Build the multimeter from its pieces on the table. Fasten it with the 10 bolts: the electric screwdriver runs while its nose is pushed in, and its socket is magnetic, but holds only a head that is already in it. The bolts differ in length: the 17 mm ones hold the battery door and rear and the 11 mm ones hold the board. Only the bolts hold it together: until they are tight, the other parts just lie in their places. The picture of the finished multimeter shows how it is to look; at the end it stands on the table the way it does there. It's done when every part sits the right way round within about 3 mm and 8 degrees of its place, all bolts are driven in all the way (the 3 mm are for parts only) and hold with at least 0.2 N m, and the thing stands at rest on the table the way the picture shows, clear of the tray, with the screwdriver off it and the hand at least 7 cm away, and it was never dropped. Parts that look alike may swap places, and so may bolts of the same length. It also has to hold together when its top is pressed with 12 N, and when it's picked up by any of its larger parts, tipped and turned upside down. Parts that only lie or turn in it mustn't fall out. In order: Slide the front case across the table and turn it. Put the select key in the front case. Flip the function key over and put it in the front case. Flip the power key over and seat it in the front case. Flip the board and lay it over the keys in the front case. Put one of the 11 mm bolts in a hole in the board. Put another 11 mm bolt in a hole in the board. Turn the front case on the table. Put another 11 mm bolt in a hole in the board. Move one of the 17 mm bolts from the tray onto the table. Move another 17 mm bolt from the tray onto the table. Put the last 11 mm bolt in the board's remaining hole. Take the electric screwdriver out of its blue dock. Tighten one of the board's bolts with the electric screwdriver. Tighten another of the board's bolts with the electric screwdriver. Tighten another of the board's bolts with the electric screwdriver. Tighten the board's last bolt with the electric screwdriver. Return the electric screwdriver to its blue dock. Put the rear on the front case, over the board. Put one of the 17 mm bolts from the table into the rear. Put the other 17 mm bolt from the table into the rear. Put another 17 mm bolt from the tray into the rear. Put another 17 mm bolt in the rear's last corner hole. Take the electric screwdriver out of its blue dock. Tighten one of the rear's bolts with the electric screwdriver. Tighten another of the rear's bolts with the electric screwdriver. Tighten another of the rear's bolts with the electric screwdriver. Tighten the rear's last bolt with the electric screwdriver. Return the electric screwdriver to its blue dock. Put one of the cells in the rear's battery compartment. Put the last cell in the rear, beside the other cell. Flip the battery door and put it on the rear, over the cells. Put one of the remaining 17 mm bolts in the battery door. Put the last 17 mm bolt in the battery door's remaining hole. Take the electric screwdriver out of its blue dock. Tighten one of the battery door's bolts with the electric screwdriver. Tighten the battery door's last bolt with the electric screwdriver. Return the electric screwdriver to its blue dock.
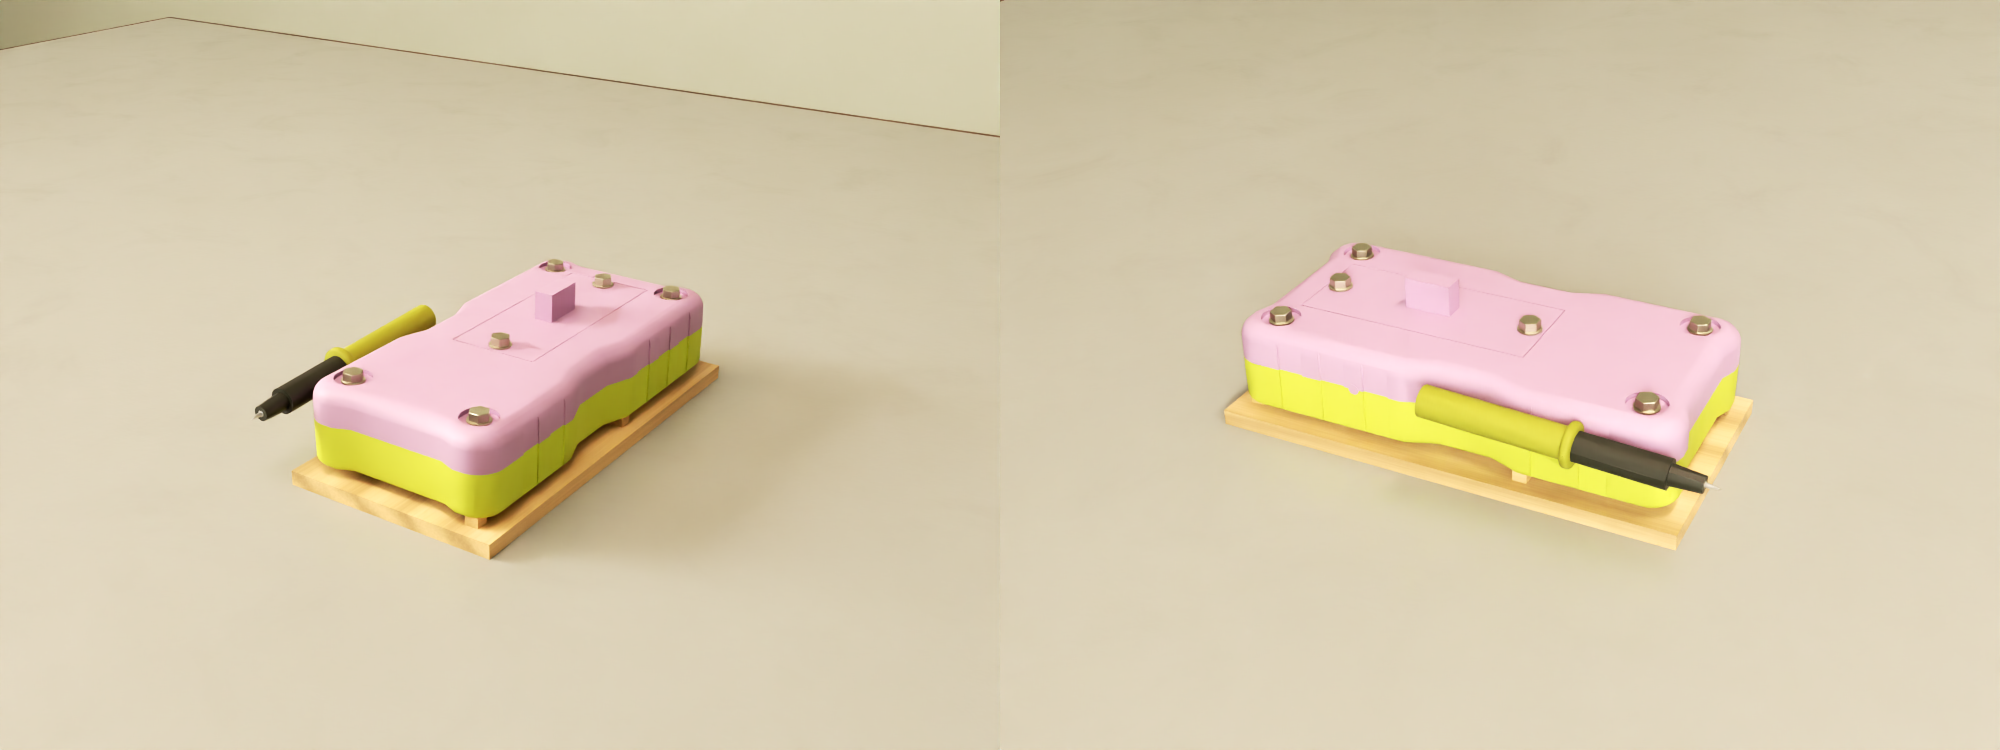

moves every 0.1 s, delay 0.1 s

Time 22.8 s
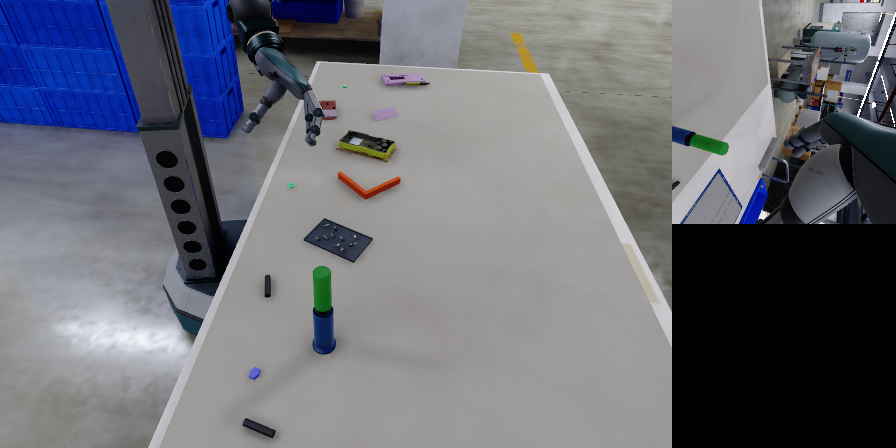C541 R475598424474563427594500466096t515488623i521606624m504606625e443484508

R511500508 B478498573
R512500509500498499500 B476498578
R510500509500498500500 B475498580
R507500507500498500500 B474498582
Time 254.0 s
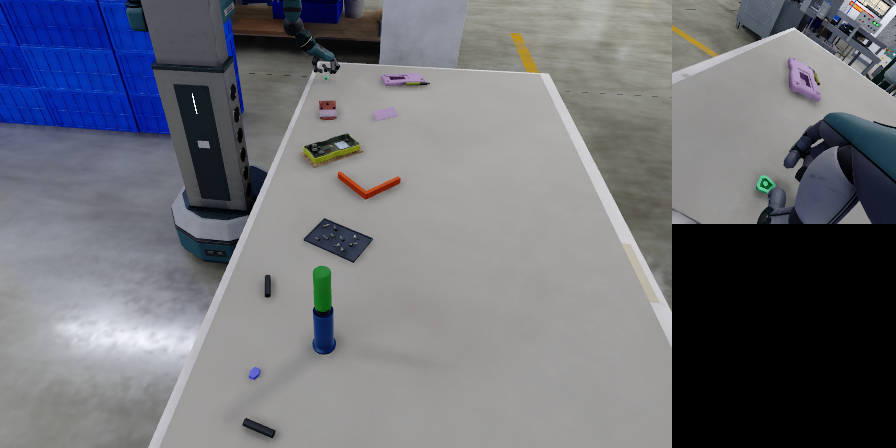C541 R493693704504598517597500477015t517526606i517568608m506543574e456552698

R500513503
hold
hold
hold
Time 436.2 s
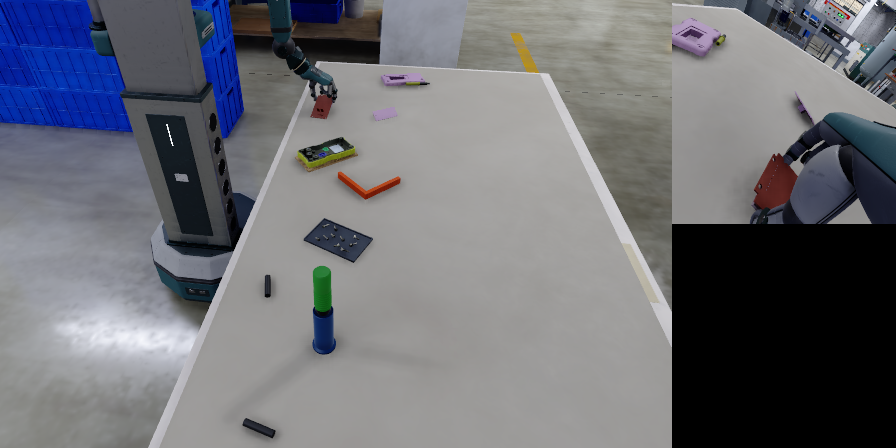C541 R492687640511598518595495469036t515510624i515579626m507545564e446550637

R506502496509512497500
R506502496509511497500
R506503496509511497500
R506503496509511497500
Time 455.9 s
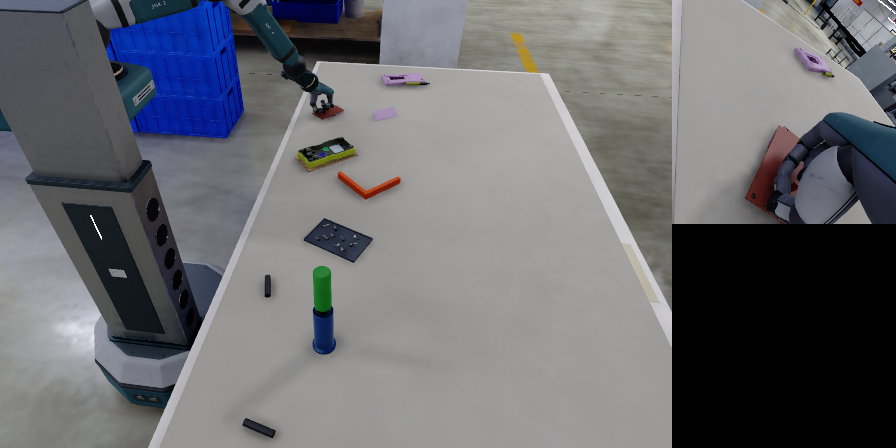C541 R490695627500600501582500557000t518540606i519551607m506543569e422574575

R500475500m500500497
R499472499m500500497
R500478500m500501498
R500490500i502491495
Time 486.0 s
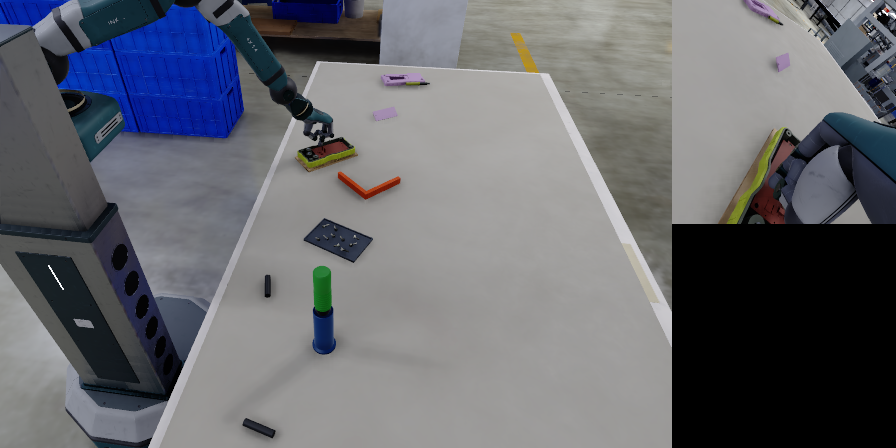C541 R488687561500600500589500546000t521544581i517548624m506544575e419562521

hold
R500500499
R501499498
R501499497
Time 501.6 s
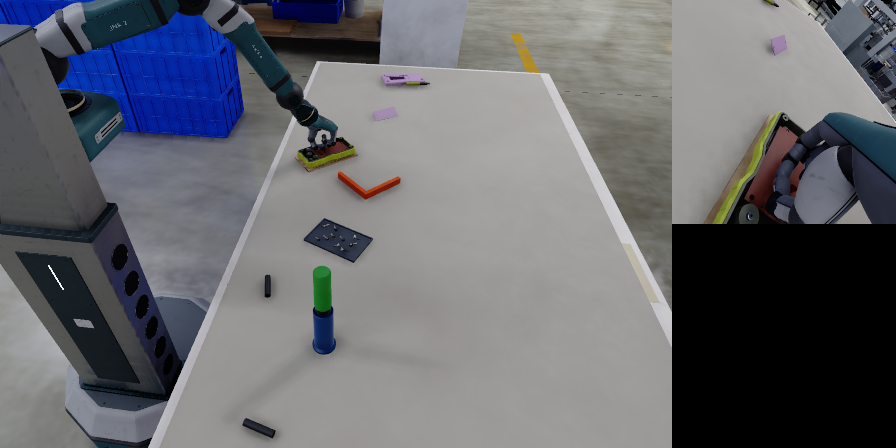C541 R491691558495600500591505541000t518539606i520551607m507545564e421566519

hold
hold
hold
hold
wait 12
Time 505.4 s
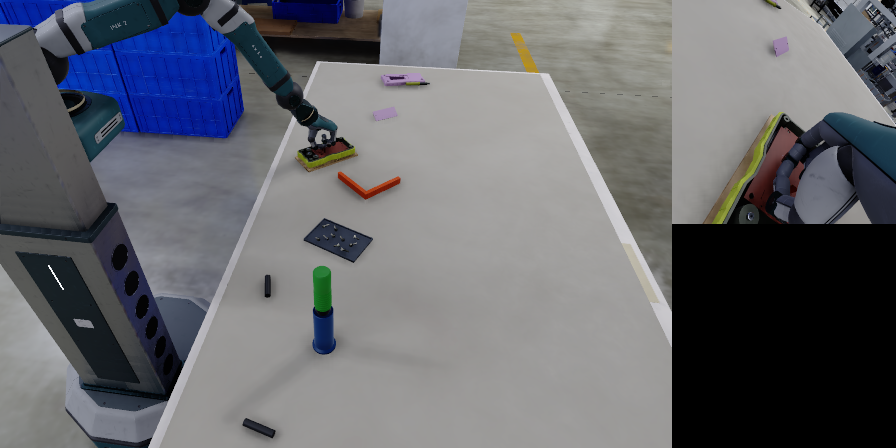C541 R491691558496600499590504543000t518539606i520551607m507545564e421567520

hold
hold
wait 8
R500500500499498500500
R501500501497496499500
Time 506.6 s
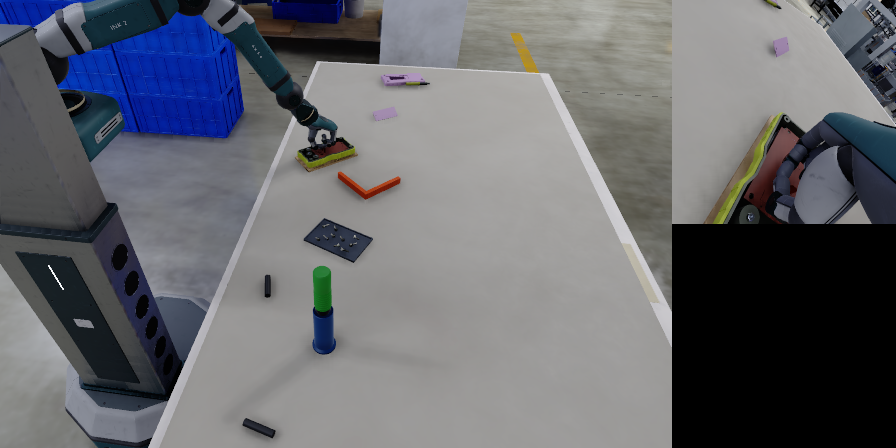C541 R491691558496600499590504543000t518538606i519551608m507545564e421567520

R501500501497495499500
hold
hold
hold
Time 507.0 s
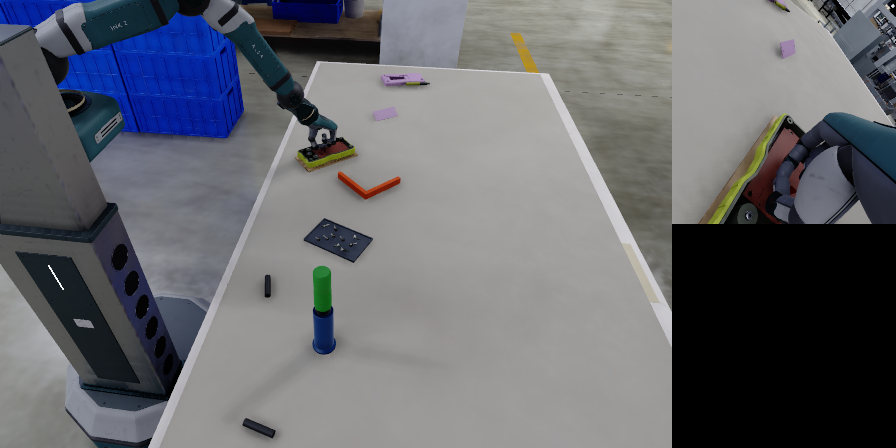C541 R491691558497600496588505547000t518538606i519550608m507545564e421567520

hold
hold
hold
hold
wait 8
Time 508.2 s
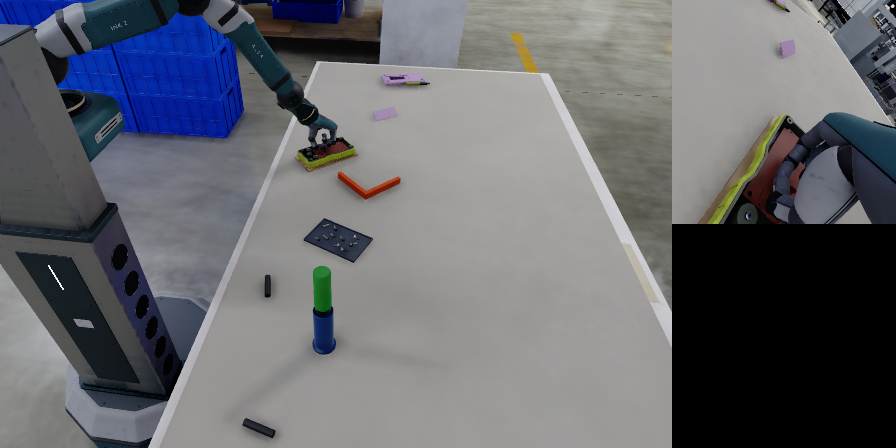C541 R491691558497600496588505547000t518538606i519550608m507545564e421567520

hold
hold
hold
hold
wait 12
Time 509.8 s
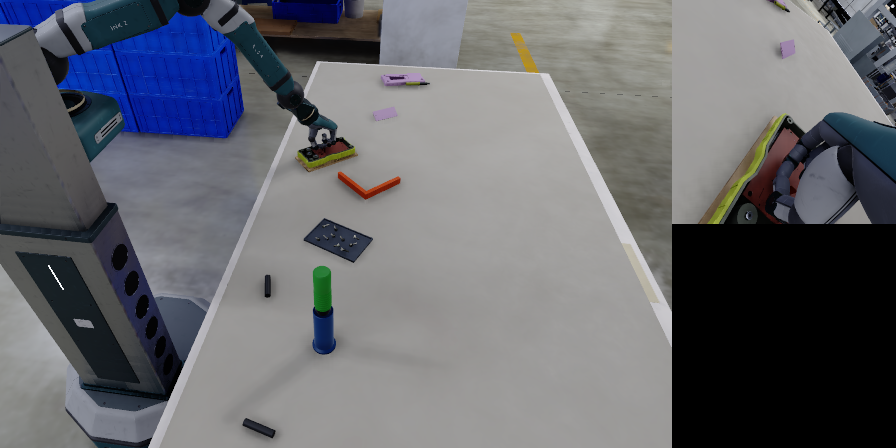C541 R491691558497600496588505547000t518538606i519550608m507545564e421567520

hold
hold
hold
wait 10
Rt500505498i501496498
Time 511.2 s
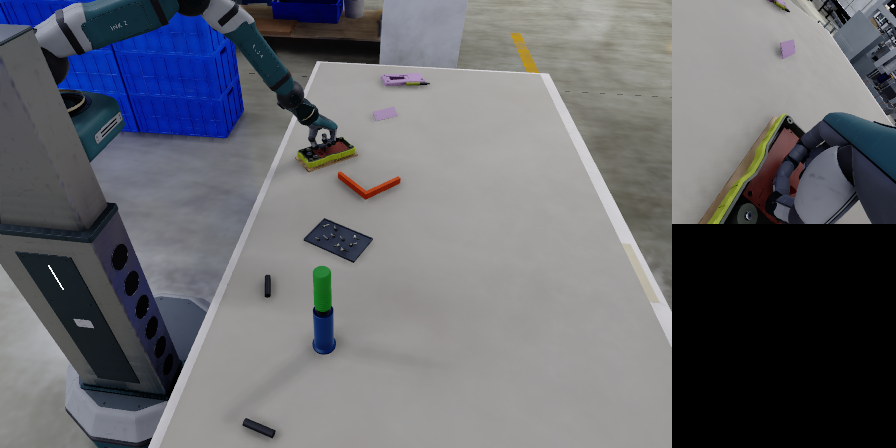C541 R491691558497600496588505547000t518538606i519550608m507545564e421567520

R499500499501502500500t500507496i501494496
R498500498502503500500t500508495i501493495m500500499
R498500498503502496500t501509495i502492495
R498500498504500492500
R499499499505500489500i501492495m500500499
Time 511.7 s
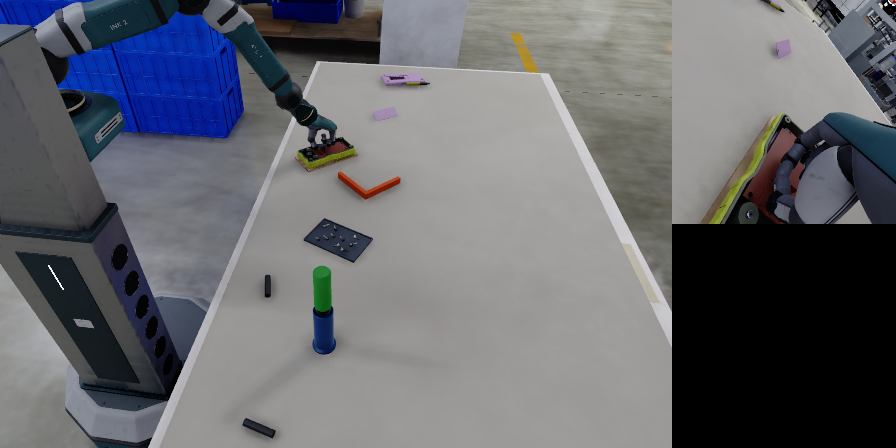C541 R491691558499600498589502545000t518539606i520550608m507545564e421566520

R499499500505500490500
R499499500503500494500
hold
hold
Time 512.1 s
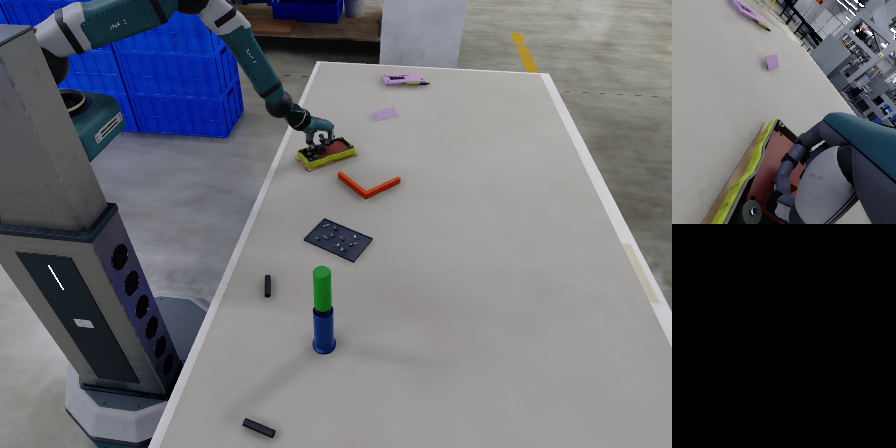C541 R491690558511599505589488545000t518539606i520550608m507545563e421566519

hold
hold
hold
hold
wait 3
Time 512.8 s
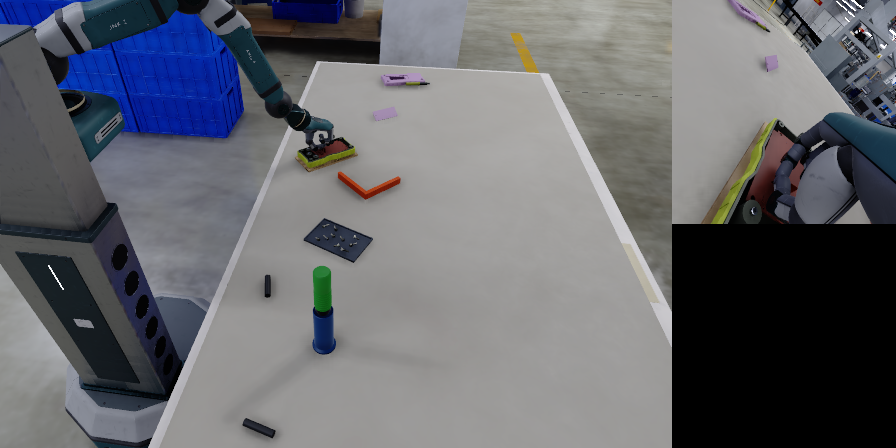C541 R491690558512599505589488545000t518539606i520550608m507545563e421566519

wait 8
Rt501508496
hold
hold
hold
Ri501492494
hold
hold
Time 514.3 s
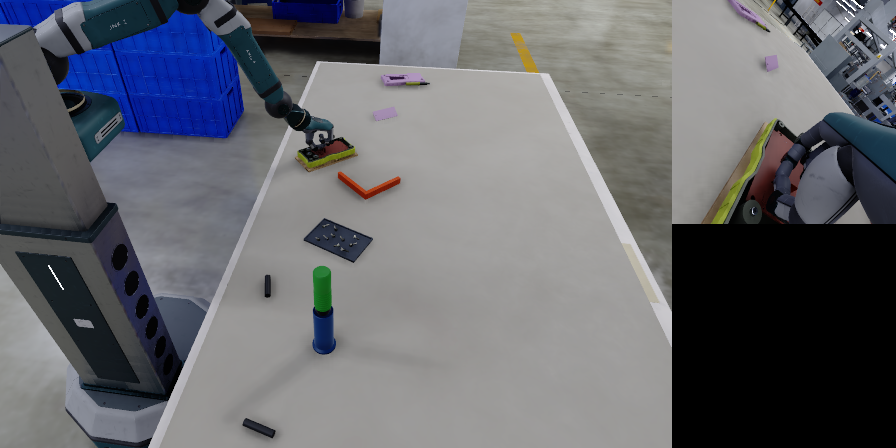C541 R491690558512599505589488545000t518539606i520550608m507545563e421566519

hold
hold
hold
hold
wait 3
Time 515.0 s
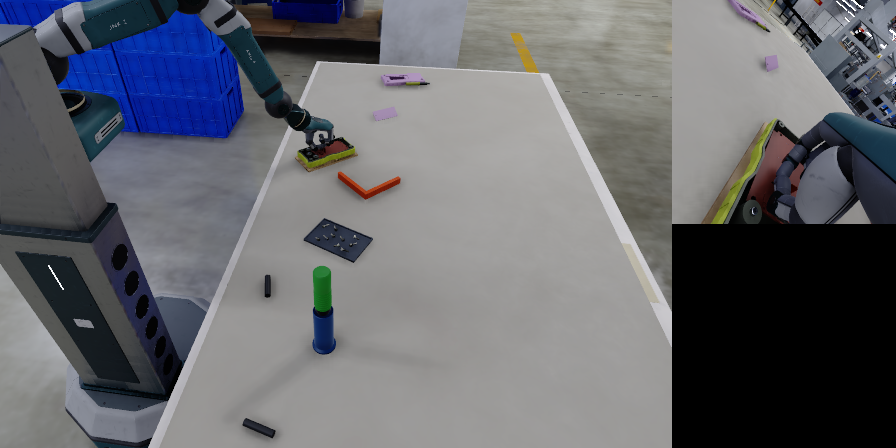C541 R491690558512599505589488545000t517539606i519550608m507545563e421566519

hold
hold
hold
Rt502508496
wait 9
R500500500501501500500
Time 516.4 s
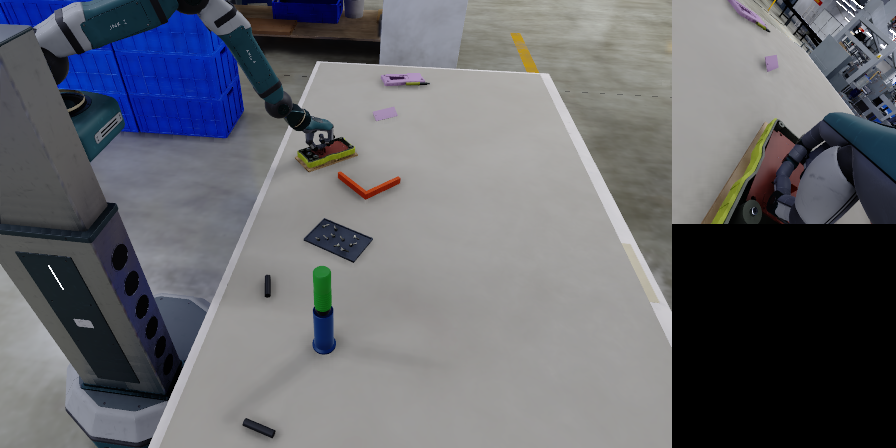C541 R491690558512599505589488545000t517539606i519550608m507545563e421566519

R500500500502502501500
R499500500503503501500
hold
hold
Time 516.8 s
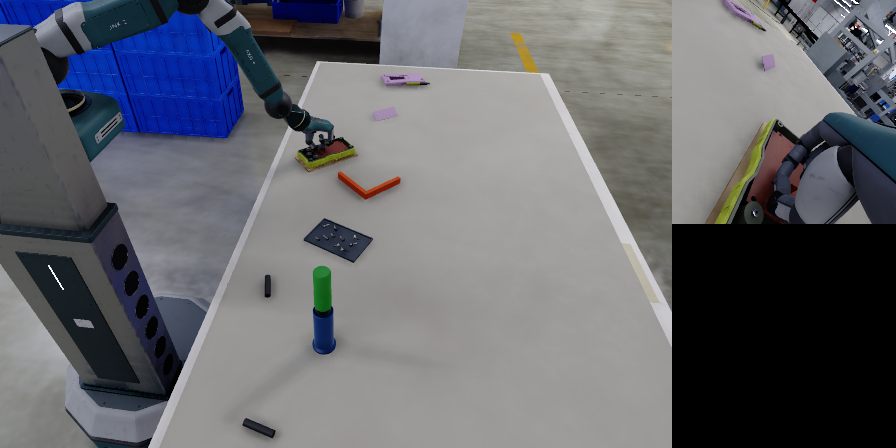C541 R491690558511599507590487542000t517539606i519550608m507545563e421566519

hold
hold
hold
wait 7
R500500500501501501500
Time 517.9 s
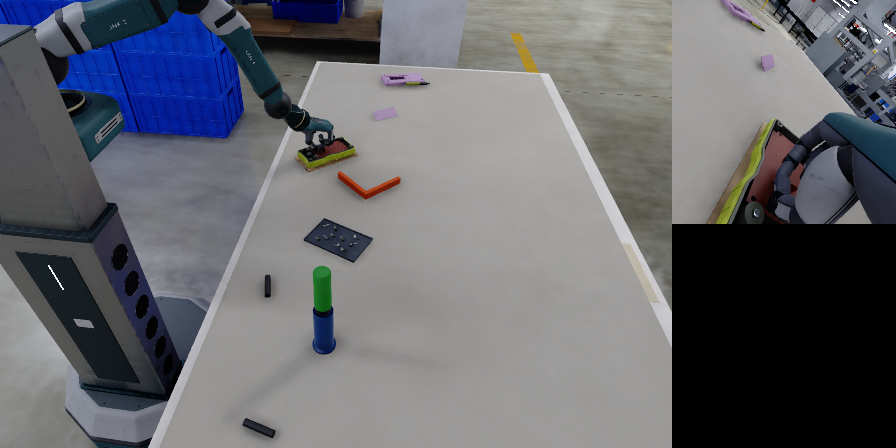C541 R491690558511599507590487542000t517539606i519550608m507545563e421566519

R501500500501502501500
hold
hold
hold
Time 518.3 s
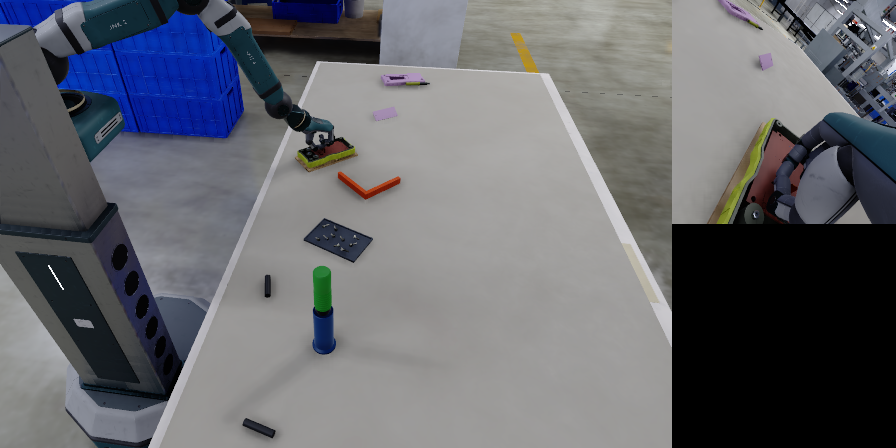C541 R491691558510599508591488540000t517539606i519550608m507545563e421566519

hold
hold
hold
hold
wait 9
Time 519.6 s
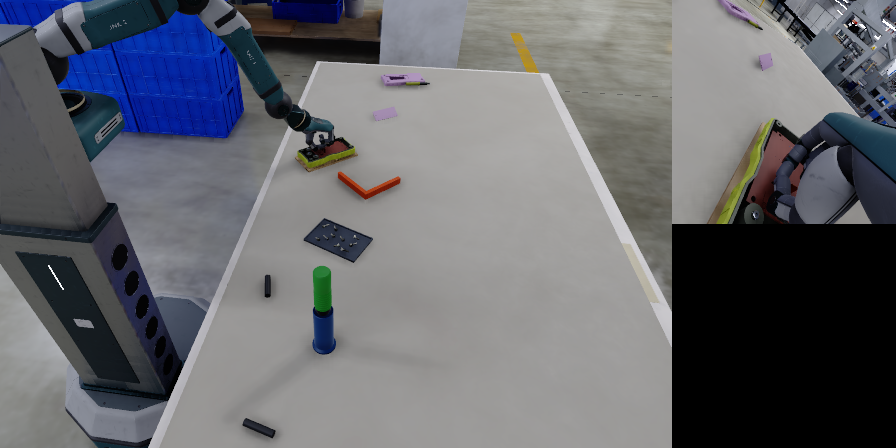C541 R491691558510599508591487540000t517539606i519550608m507545563e421566519

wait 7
Rt503508496
hold
hold
hold
hold
hold
hold
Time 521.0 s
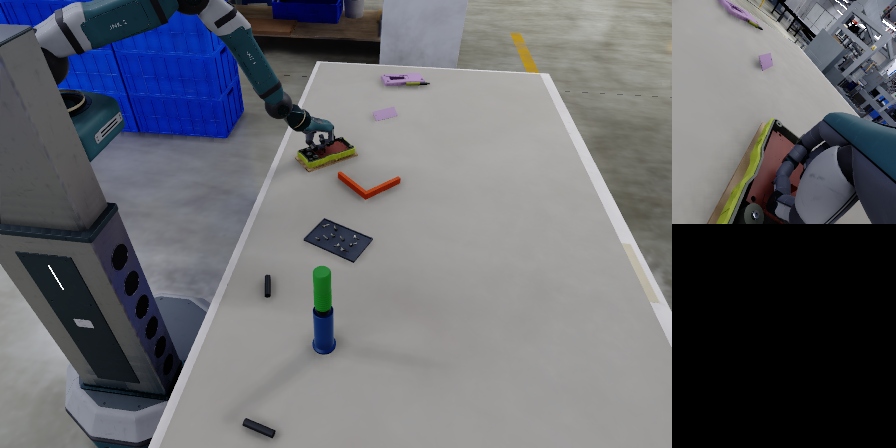C541 R491691558510599508591487540000t518539606i519550608m507545563e421566519

hold
hold
hold
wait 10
R500500500499500502500t502507497i501493495
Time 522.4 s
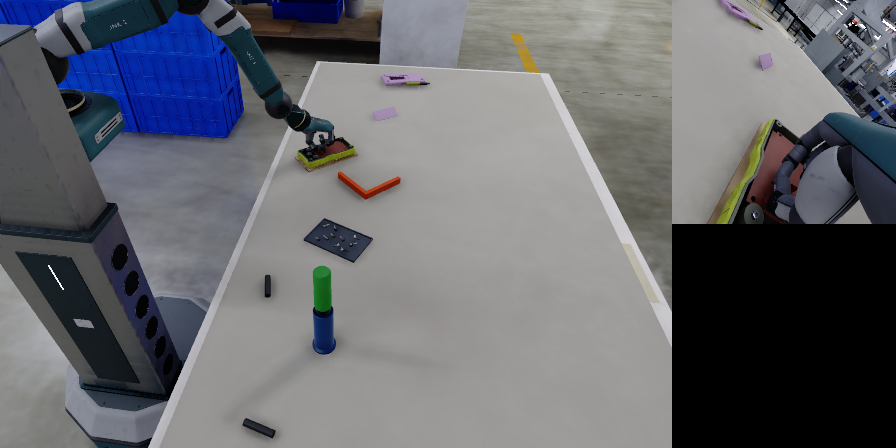C541 R491691558510599508591487540000t518539606i519550608m507545563e421566519

R500500501497500506500t502506497
R501500501496500509500t502505497
R501500501495500510500t501504498i499494495
R500500501496500508500
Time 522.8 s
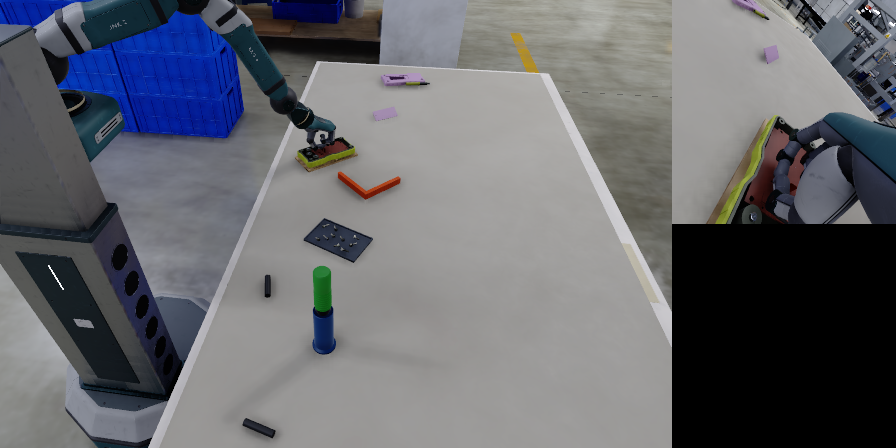C541 R491691558503600505591495540000t518540606i522550608m507545563e421566519

Ri499495496
hold
hold
hold
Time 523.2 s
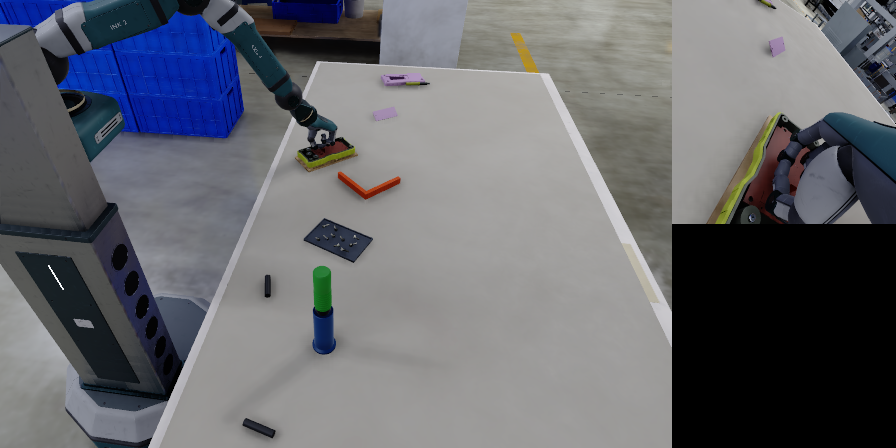C541 R491691558496600501591503540000t518539606i522549607m507545563e421566519

Rt501504498
hold
hold
R500500500i498496497
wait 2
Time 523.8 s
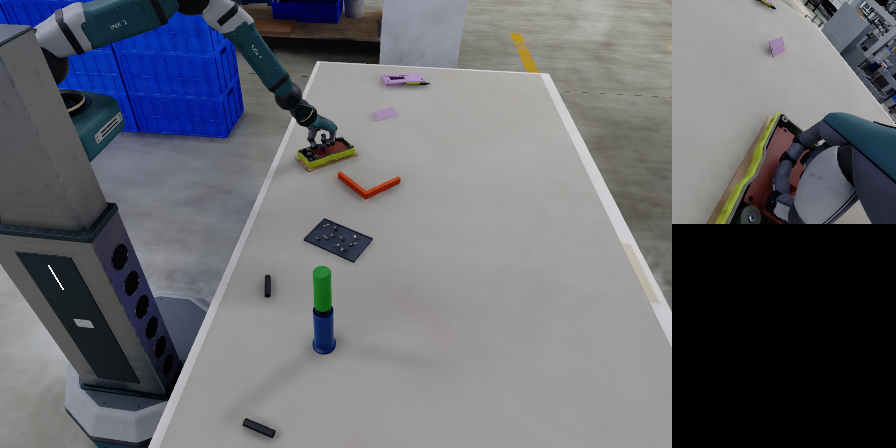C541 R491691558496600501591503540000t518539607i519550607m507545563e421566519

Ri501497498
hold
R501500500
R502500500
R502500500
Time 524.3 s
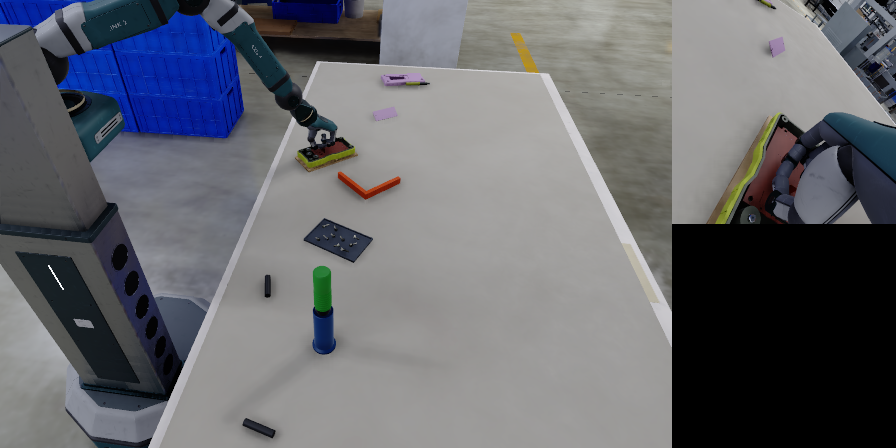C541 R491691558496600501591503540000t519539607i520550607m507545563e421566519

hold
hold
Rt501505497i500496498
hold
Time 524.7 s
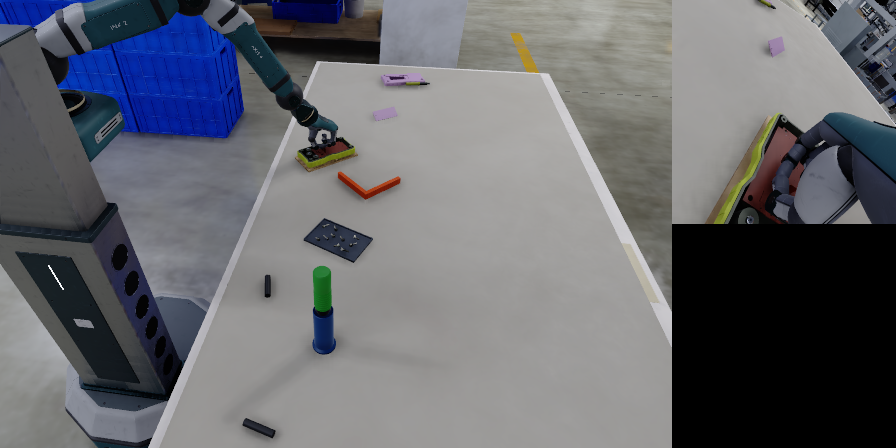C541 R491691558496600501591503540000t519539607i520550607m507545563e421567519

hold
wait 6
Rt500503498i500498499
Rt500501500i500499500
Rt500498500i500502500
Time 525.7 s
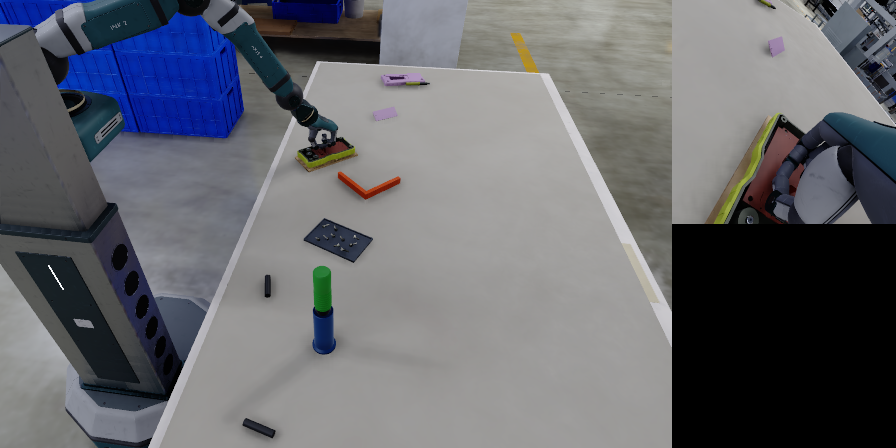C541 R491691558496600501591503540000t519539607i519550608m507545563e421567519

Rt500496500i499504500
Ri499505500m500500501
Rt499500500i499505501m500500502
Rm500499507
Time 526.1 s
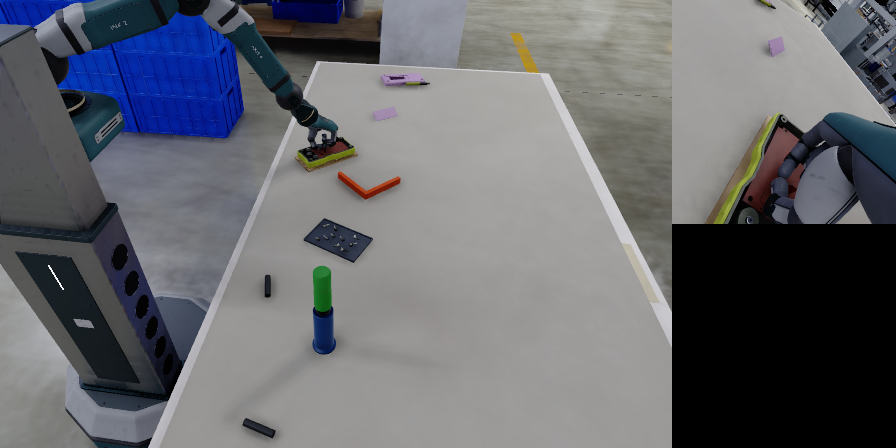C541 R491691558496600501591503540000t518535607i519554608m507545563e421567519

Ri500502500m500499504
Rt500499500i500503500m499499507
Rm499500506
Ri500501500
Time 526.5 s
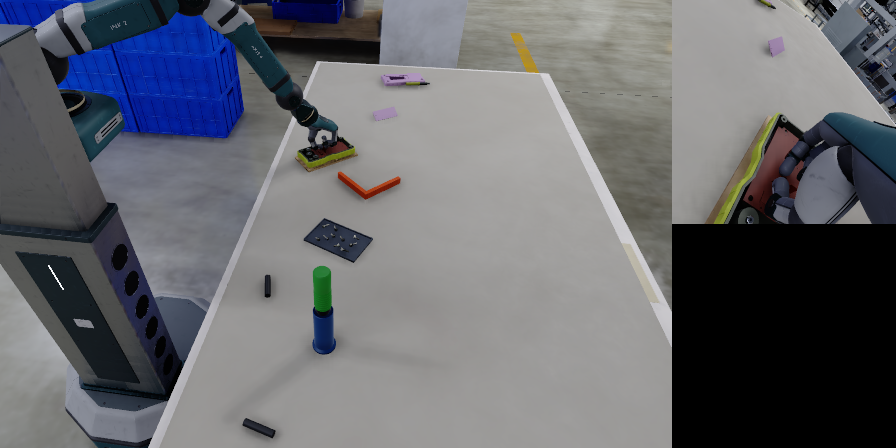C541 R491691558496600501591503540000t518537607i519557608m507543569e421567519

hold
R500496500
R501486499
R501477498
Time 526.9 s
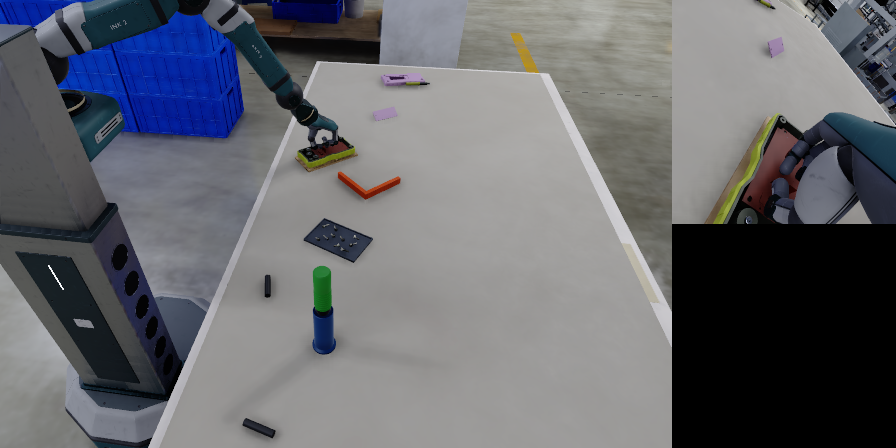C541 R491690558496600501591503540001t518536607i519559608m506544574e421566519

R501473497
R501477497
R501487498500500500500
hold
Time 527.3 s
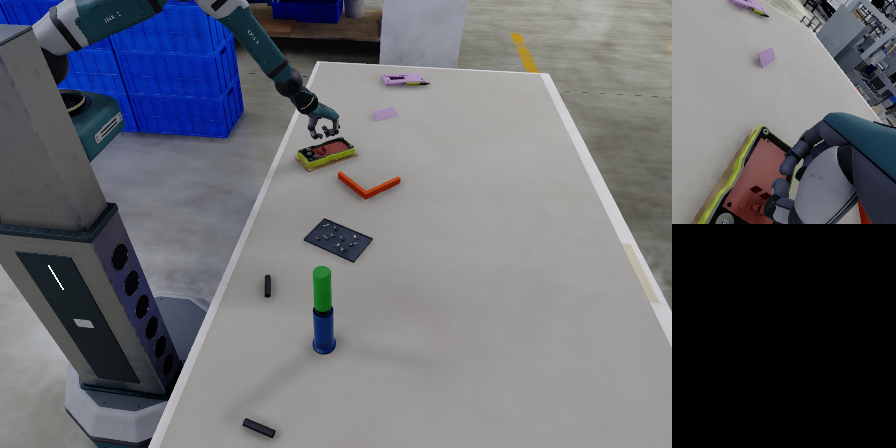C541 R492681557496600501592503540001t518536607i519559608m506544574e419558518

hold
hold
R500500500
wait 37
Rt500499500i500501500
R499506500501500497500
R497513501503500494500t500499500
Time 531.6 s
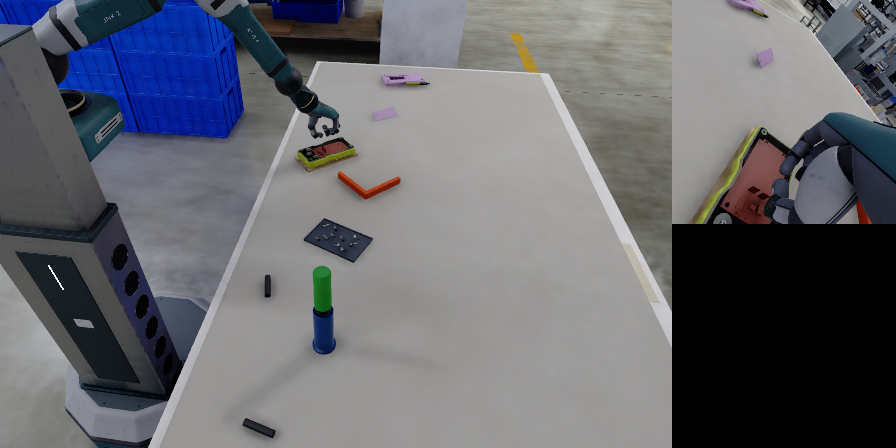C541 R492680557496600501592503540001t518535607i519559608m506544574e419558518

R495518502505500492500
R496518503505500491500
R497513501503500494500
R499505500
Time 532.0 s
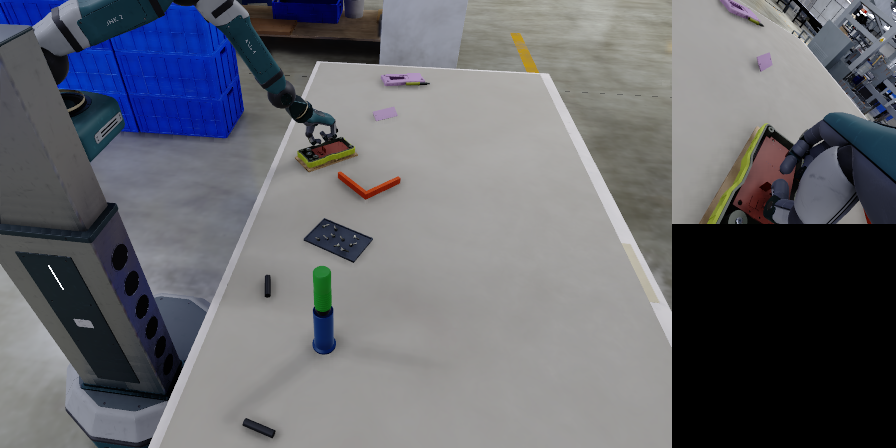C541 R491685558505600506591493540002t518535607i519560608m506544574e420562519

R500501500
hold
hold
R500501500
R499504500
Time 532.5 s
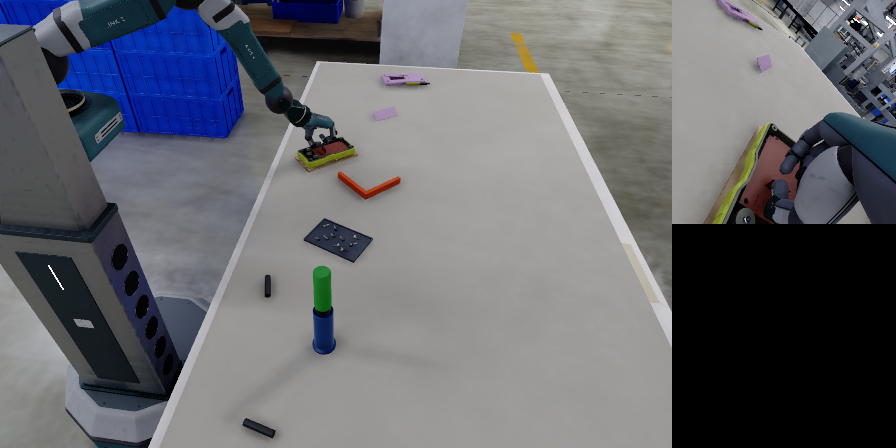C541 R491687558508599507591489540002t518535607i519560608m506544574e420563519

R499507500
R499508501
R500506500
hold
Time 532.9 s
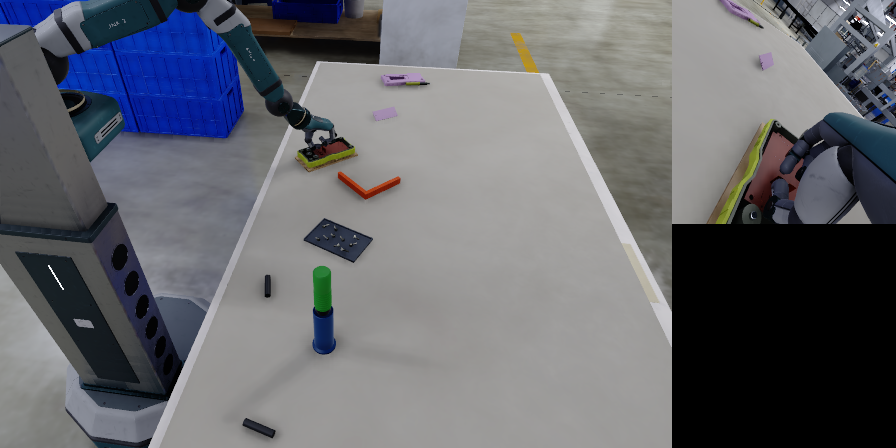C541 R491689558508599507591489540002t518535607i519560608m506544574e421565519

hold
Rt500502500i500497500
Rt500505500i500494500
hold
Ri501494499
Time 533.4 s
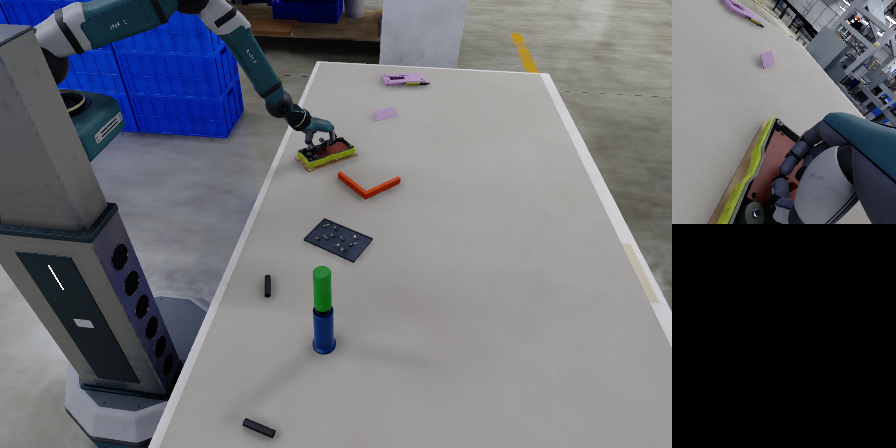C541 R491691558508599507591489540000t518536607i519558609m506544574e421566519

hold
Rt500503500i500499499
Rt500504500
Rt500500499i500497499
Rt500502497i501494497m500500498
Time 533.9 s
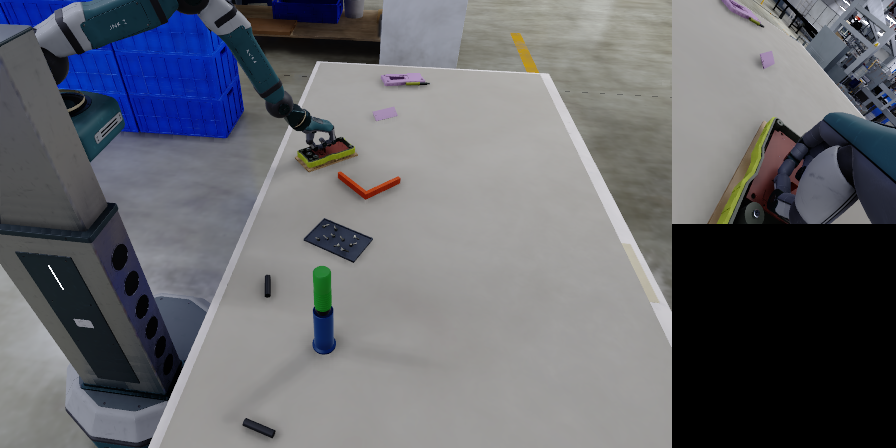C541 R491691558508599507591489540000t518541607i519554608m506544574e421566519

Rt501505496i502491495m500500497
Rt501507496i502491495m500500497
Rm500500497
Rm500500497
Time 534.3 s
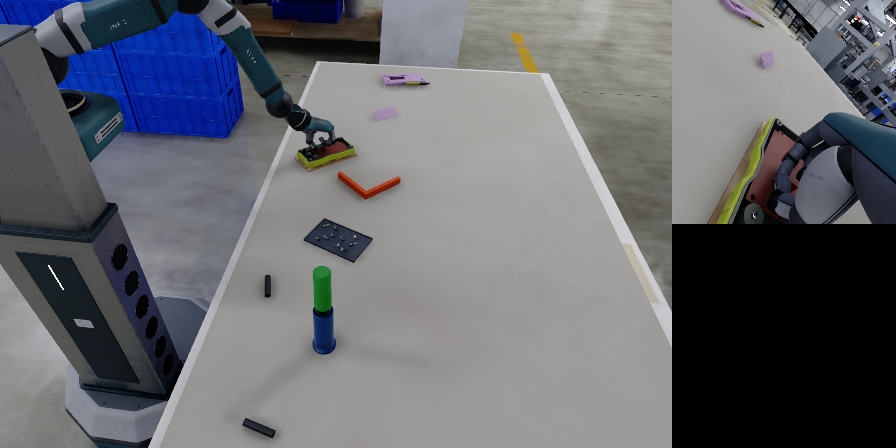C541 R491691558508599507591489540000t518541606i520552608m506544571e421566519

Rm500500497
Rm500500497
Rm500500497
Rm500500497
Rm500500497
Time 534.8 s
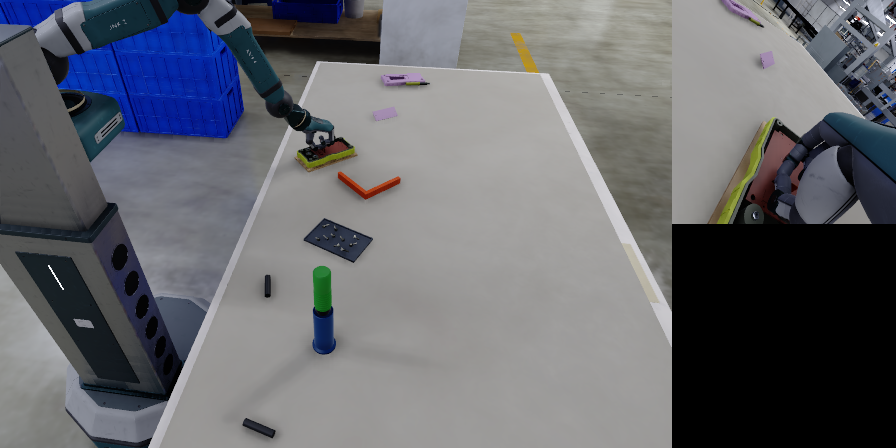C541 R491691558508599507591489540000t517541606i519552608m506544566e421566519

Rm500501498
Ri502491494m500501498
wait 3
R499500500500499499500
R499500500499499499500
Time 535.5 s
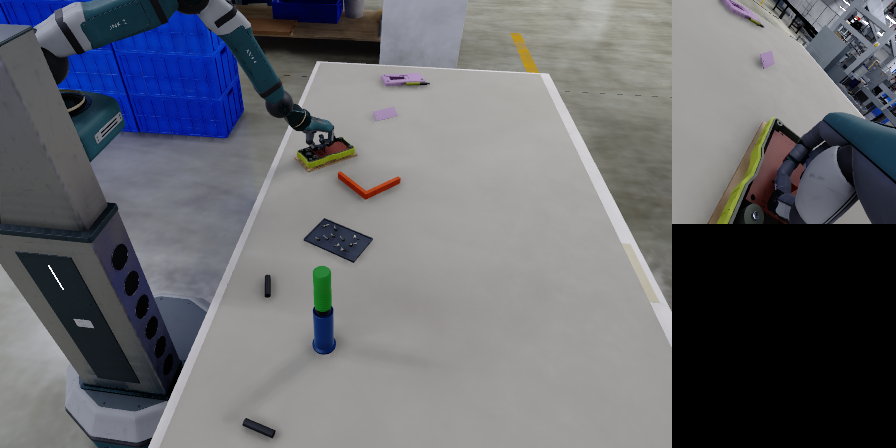C541 R491691558508599507591489540000t517541606i519552608m506545562e421566519

hold
hold
R499499500500500500500t502507496
hold
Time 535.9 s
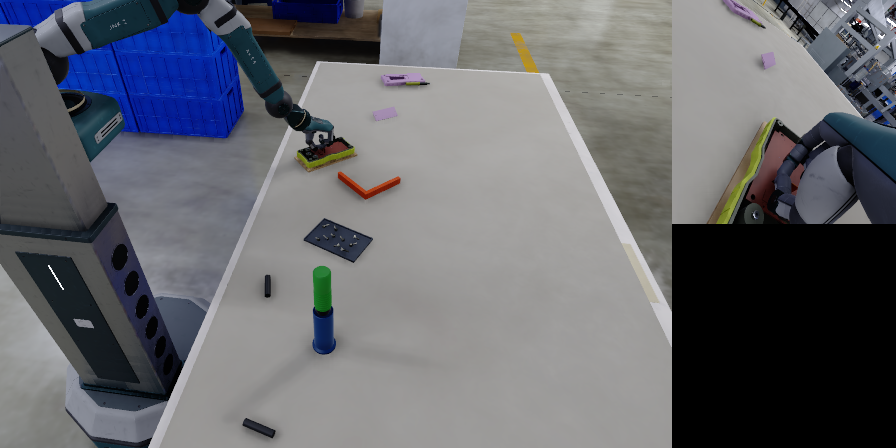C541 R491691558509599507591489541000t517541606i519552608m506545562e421566519

hold
R500500500
hold
hold
